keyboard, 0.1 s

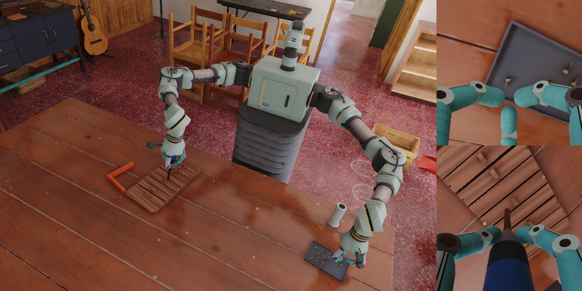R -134 842 883, -15 98 13, 21 -9 97, 22, tips 0 -19 146, 14 8 146, -19 9 146. L 537 965 556, 0 100 0, -94 0 -34, 13, tips 0 15 132, 12 -7 132, -13 -7 132. Base. Camera 997, 5 64 77, 100 -8 0

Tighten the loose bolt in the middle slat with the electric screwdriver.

R> d7 f3 s5 k2 l2 x15
